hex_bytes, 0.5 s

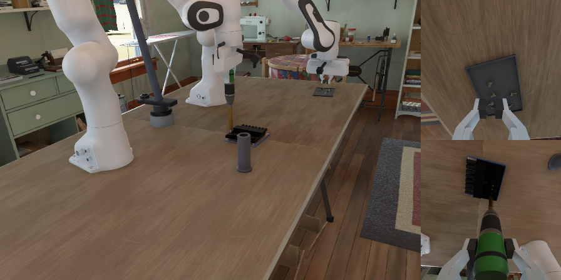R 51 261 1146, 0 100 0, -37 0 -93, 35. L 555 422 1657, -2 100 -4, -78 1 63, 11. Camera 1251, -2 39 92, 100 6 0

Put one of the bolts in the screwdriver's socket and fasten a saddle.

800800800800800800AFB7488039C07E179B820DDE
